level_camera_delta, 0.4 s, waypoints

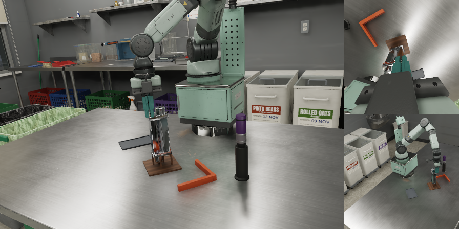R -100 266 897, 0 100 -3, -99 0 -17, 6. Camera 480, -3 29 96, 100 9 0

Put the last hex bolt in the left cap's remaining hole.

R500499502481500496501
